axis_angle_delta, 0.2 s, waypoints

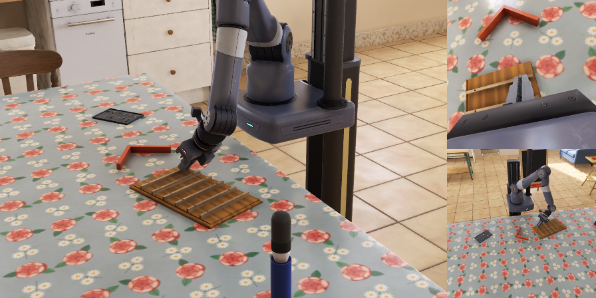R 410 146 32, 21 -63 -75, -95 -31 0, 6. Base. Camera 1001 1652 773, -39 -83 -40, -90 44 -3

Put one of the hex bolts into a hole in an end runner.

position: 0.0 0.0 -0.6; rotation: -0.59 0.67 0.45 0.4; gripper: 0.0
base: 0.0 0.0 0.0
